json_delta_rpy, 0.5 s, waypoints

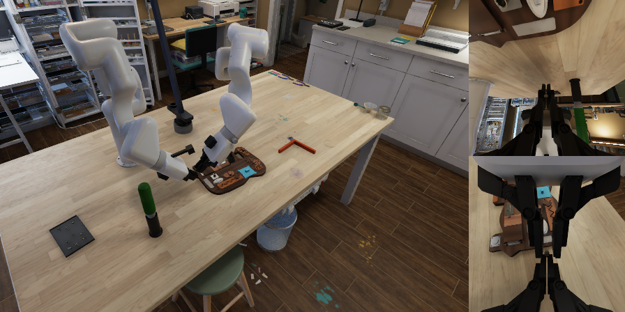R 428 -236 107, 20 68 -71, 96 -29 -1, 2. L 443 -193 140, -21 -68 -71, 95 -30 0, 11. Camera 1099 -630 826, -57 53 -63, 66 75 2

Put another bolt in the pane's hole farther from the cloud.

{"right": {"position": {"x": 1.4, "y": 2.0, "z": -1.6}, "rotation": {"roll": -0.1, "pitch": 0.0, "yaw": 0.0}, "grip": 0.00}, "left": {"position": {"x": -0.2, "y": -0.1, "z": -0.7}, "rotation": {"roll": 0.0, "pitch": 0.0, "yaw": 0.1}}}
